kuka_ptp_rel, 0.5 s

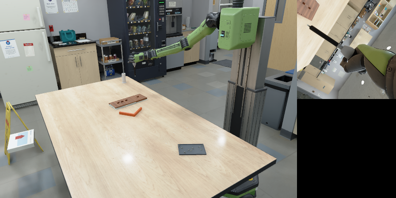R joints 5 55 56 21 -35, 551 -667 339, 68 -73 -4, 73 68 -2, 0, tips 35 63 103, 20 37 68, 5 36 68, -10 33 62. Torso joints 861. Base. Camera 1153 1123 778, -37 -84 -40, -91 41 -4

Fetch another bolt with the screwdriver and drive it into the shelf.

PTP_REL {A1 -2.09, A2 3.39, A3 4.06, A4 -2.69, A5 3.84}
SET_torso({t1 -50.0})
